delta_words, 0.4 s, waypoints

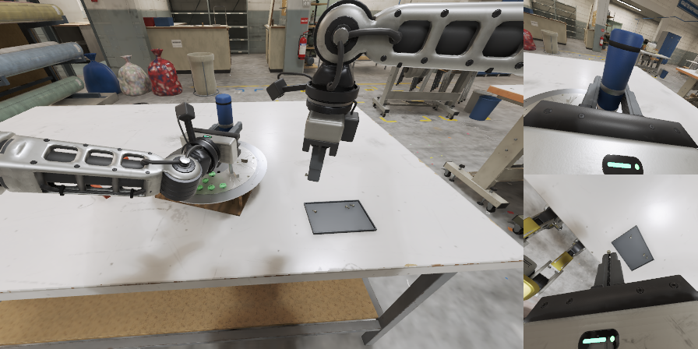R 95 228 297, 0 100 0, 31 0 95, 2. L -77 217 467, 28 1 96, 96 0 -28, 34. Base. Head -4 38. Camera 397, 0 62 79, 100 0 0

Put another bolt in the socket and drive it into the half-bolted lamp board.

R away 1 close 2 L down 8 away 1 tipaway 0 close 34 B500500500
